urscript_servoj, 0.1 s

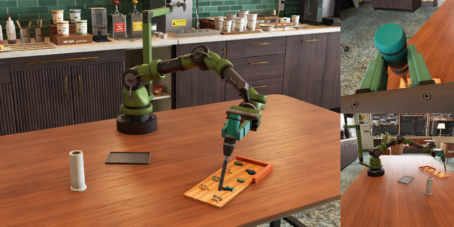R joints 5 67 -43 59 -68 64 -90, 474 -451 186, -18 -97 -17, -98 17 4, 33. Camera 664 -1599 605, -29 91 -30, 95 31 0
servoj([0.0914, 1.1649, -0.7576, 1.0315, -1.1849, 1.1184, -1.5764])
rq_move(167)

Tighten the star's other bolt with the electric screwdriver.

servoj([0.1617, 1.0898, -0.6916, 1.0253, -1.1237, 1.0753, -1.6619])
rq_move(255)
